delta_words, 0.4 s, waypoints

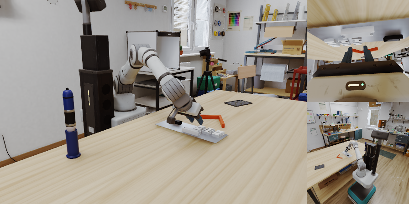R 181 329 949, 49 70 52, -73 0 68, 34. Base. Camera 1147, 0 25 97, 100 0 0

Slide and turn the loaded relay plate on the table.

R right 4 up 5 near 1 tipnear 3 ccw 4 open 5 B500500500
